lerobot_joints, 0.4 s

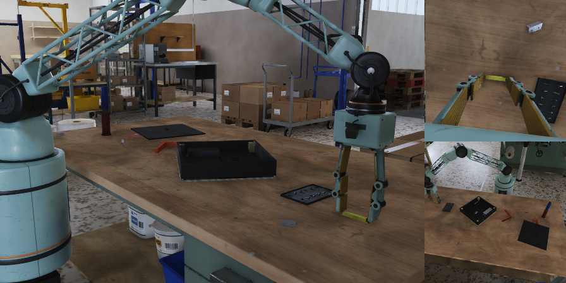R joints 55 56 68 0 55 123, 591 -801 30, -1 0 -100, -4 100 0, 74. Torso joints 5. Base. Camera -323 -1336 419, 62 75 -22, 77 -64 0
{"j1.pos": 54.9, "j2.pos": 56.1, "j3.pos": 68.4, "j4.pos": -0.1, "j5.pos": 55.5, "j6.pos": 123.2, "grip.pos": 42, "t1.pos": 4.9, "forward.pos": 0.0, "left.pos": 0.0, "turn_left.pos": 0.0}

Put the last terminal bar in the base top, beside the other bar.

{"j1.pos": 54.9, "j2.pos": 56.2, "j3.pos": 68.5, "j4.pos": -0.1, "j5.pos": 55.2, "j6.pos": 123.3, "grip.pos": 20, "t1.pos": 4.9, "forward.pos": 0.0, "left.pos": 0.1, "turn_left.pos": 0.0}
